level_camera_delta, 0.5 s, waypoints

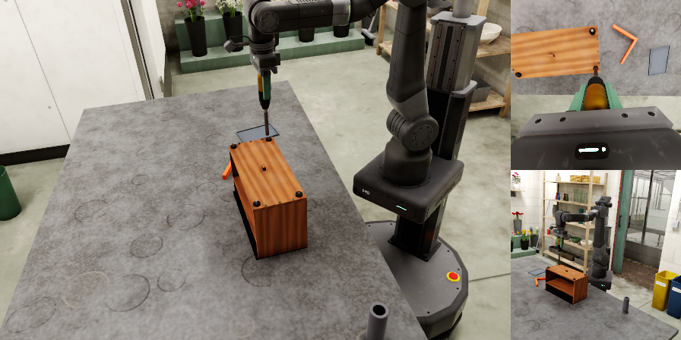R -15 525 1095, -1 100 0, -25 0 97, 32. Base. Camera 867, -5 59 81, 100 8 0

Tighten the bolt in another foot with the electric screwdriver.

R431497481500500500468 B500500500
